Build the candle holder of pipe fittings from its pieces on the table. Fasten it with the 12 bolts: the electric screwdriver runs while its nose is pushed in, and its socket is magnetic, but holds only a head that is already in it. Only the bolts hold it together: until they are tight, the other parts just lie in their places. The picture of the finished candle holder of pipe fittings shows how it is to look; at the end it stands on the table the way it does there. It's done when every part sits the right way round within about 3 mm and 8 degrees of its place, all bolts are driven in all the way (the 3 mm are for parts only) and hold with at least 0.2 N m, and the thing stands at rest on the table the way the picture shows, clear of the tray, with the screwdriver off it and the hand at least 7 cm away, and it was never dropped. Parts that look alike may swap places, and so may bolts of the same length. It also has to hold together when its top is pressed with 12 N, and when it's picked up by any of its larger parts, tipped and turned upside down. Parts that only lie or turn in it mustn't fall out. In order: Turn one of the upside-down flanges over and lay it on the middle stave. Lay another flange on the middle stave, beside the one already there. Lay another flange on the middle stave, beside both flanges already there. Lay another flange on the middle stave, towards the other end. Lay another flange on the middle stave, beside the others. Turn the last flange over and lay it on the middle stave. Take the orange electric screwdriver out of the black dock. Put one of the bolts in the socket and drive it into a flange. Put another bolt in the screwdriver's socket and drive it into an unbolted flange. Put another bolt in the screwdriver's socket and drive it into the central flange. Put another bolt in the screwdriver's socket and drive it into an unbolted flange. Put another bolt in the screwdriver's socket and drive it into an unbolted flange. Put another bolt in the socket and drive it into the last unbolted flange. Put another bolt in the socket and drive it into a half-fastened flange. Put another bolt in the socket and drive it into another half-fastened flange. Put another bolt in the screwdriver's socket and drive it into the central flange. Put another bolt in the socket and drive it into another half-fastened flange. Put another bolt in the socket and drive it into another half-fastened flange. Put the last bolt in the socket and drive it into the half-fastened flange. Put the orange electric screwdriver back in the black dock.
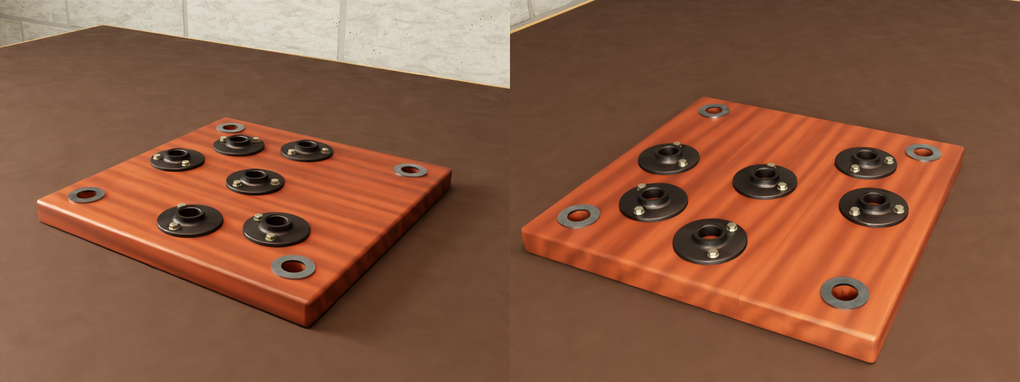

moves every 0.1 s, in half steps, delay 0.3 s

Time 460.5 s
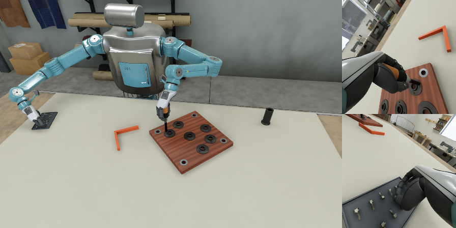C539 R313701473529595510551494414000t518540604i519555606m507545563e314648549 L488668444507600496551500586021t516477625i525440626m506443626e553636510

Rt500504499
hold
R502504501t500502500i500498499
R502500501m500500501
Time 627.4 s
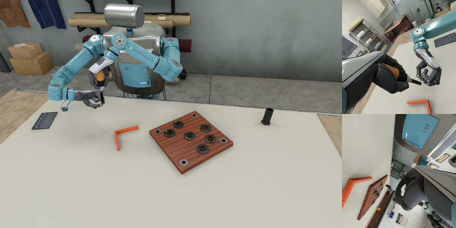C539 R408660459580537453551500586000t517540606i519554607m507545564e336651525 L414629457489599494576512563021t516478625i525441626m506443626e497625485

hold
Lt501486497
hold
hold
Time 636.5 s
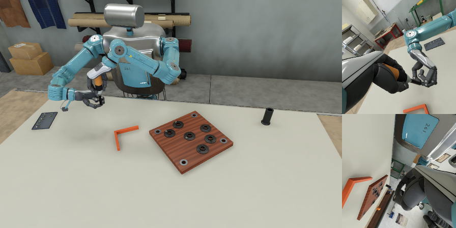C539 R408660459580537453551500586000t518540606i519554607m507545564e336651525 L411633456486599503587511548021t515478625i524440627m506443626e494629485

L497498501496528501500i498509497
L498498499497528503500
L500498500497526503500
L500498500497526501500
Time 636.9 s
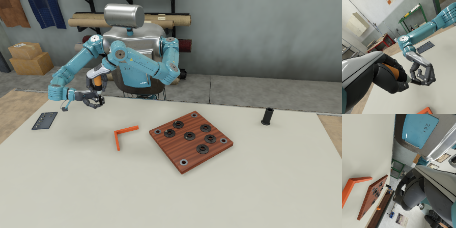C539 R408660459580537453551500586000t518540606i519554607m507545564e336651525 L411633456485599503595514529021t515478625i525441626m506443626e493630485

L499498502496528501500
L499498504496528501500
L499500504497528501500
L497498501497526501500
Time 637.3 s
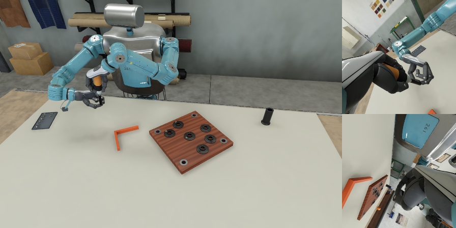C539 R408660459580537453551500586000t518540606i519554608m507545564e336651525 L410633456484599503598516509021t515478625i525440626m506443626e491630485

L497498501496526501500t502486497
L497498501496528501500
L500498500497528503500
L501500503497526501500m500504498
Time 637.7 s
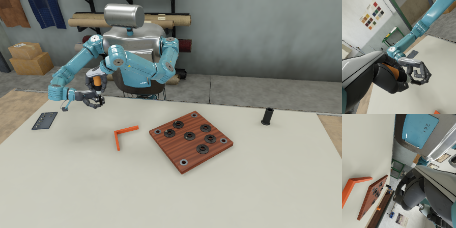C539 R408660459580537453551500586000t518540606i519554608m507545564e336651525 L410633456483598504598517488021t515478624i525440626m506443626e487628485

L501500503497520501500
L499500502498514499500
Ri501496497 L500500500498508499500
L500496500t503486497
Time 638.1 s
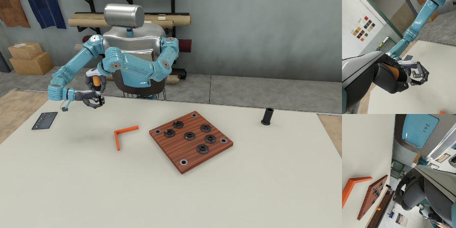C539 R408660459580537453551500586000t518540606i519554608m507545564e336651525 L410633456482598505593519468021t515478624i525440626m506443626e482625486

L500490500
L503484499
L506480495
L511480493
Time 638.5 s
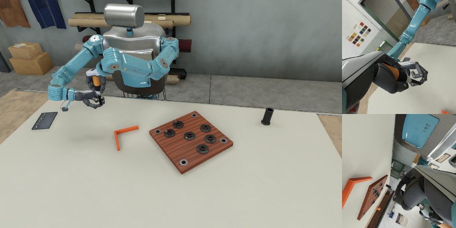C539 R408660459580537453551500586000t518540606i519554608m507545564e336651525 L410633456481598504590519461021t515478625i525440626m507443626e480624486

L512486489
Ri500499500 L510492488
L499498502
hold
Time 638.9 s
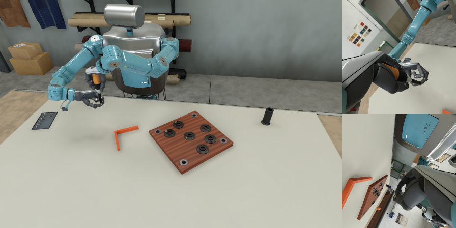C539 R408660459580537453551500586000t517541606i519552606m507545564e336651525 L411630455482598505590519461021t516478625i525440626m507443626e480621487

hold
Rt501503499
hold
Ri500498499
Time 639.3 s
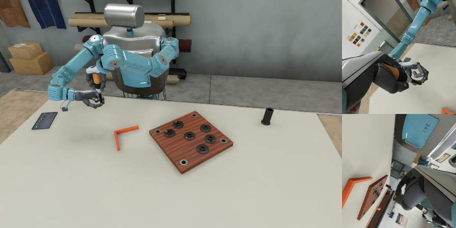C539 R408660459580537453551500586000t517541606i519553607m507545564e336651525 L411629455482598504590518461021t516478625i525440626m507443626e480620487

hold
Lt501486497
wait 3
Lt502486497
hold
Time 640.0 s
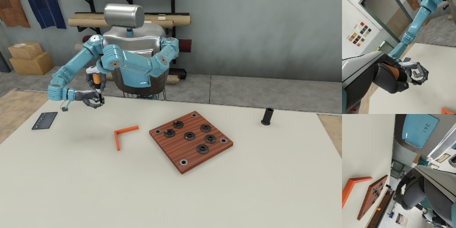C539 R408660459580537453551500586000t518542606i519553607m507545564e336651525 L411629455482598504590518461021t515478625i525440626m507443626e480620487

hold
hold
hold
hold
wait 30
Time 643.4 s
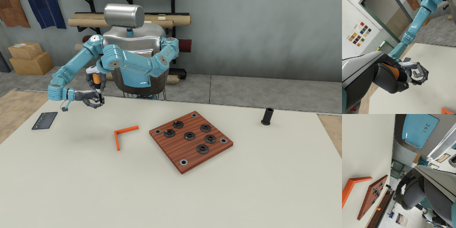C539 R408660459580537453551500586000t518542606i519553607m507545564e336651525 L411629455482598504590518461021t516478625i525440626m507443626e480620487

hold
hold
hold
hold
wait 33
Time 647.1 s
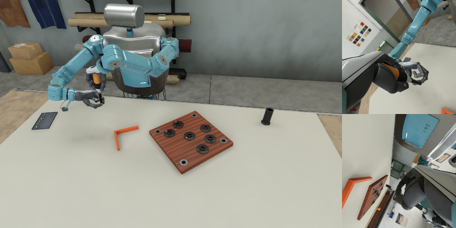C539 R408660459580537453551500586000t518542606i519553607m507545564e336651525 L411629455482598504590518461021t516478625i525440626m507443626e480620487

hold
hold
hold
hold
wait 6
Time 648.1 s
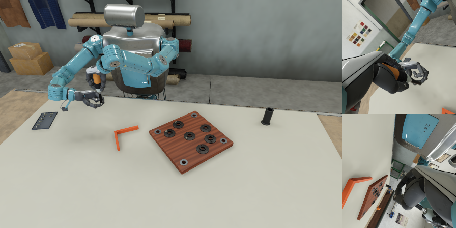C539 R408660459580537453551500586000t518542606i519553607m507545564e336651525 L411629455482598504590518461021t516478625i525440626m507443626e480620487

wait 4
Lt503486497
hold
hold
Lt502486497
hold
hold
